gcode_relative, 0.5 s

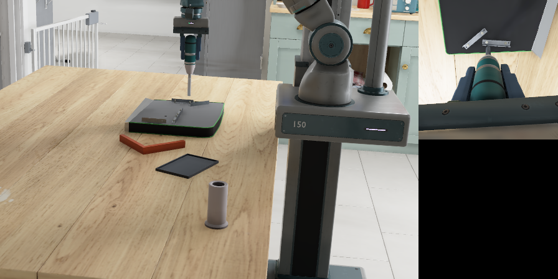R -217 -411 185, 0 1 -100, 13 -99 -1, 36. Base. Camera 1964 -151 581, -95 -8 -29, -10 99 4

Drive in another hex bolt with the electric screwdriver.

G91 G1 X-1.0 Y2.9 Z-5.2 A-0.2 B-0.1 C-0.1 S26.1
